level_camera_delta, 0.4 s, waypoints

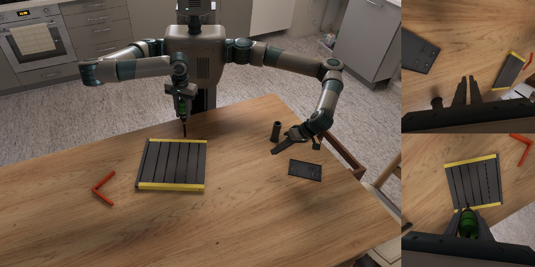R -92 863 974, 1 100 -1, -93 1 38, 37. L 319 1014 887, -56 82 11, -77 -47 -44, 9. Base. Camera 1114, -1 71 71, 100 2 0

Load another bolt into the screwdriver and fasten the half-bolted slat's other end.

R416534538501501501490 L575525504477547464501 B500500500
